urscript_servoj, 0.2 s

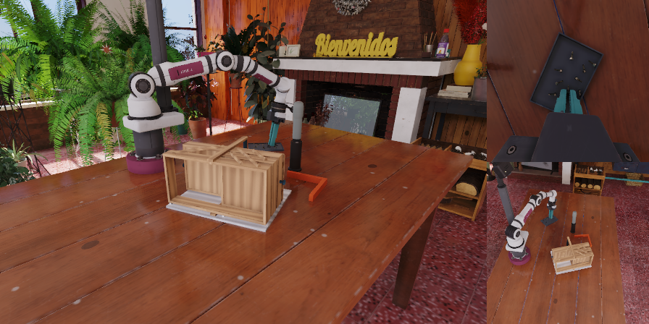R joints -71 71 47 -25 87 158, 164 482 16, -7 -17 -98, -92 39 0, 6. Camera 954 -446 395, -67 65 -36, 69 72 -1
servoj([-1.2388, 1.2400, 0.8156, -0.4316, 1.5139, 2.7612])
rq_move(235)

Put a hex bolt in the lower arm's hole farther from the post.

servoj([-1.2366, 1.1759, 0.8785, -0.4335, 1.5155, 2.7592])
rq_move(255)
